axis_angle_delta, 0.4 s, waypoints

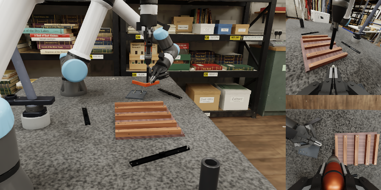R 455 185 273, 0 -1 -100, 0 -100 1, 34. L 494 269 116, -52 -73 -45, -85 49 19, 2. Camera 337 -841 379, 9 95 -30, 100 -9 1

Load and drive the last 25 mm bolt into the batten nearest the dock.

right position: 1.4 2.6 0.3; rotation: 0.87 -0.49 0.02 0.4; gripper: 2.5
left position: -0.6 -3.4 -1.3; rotation: -0.87 -0.41 -0.29 13.8; gripper: 0.0
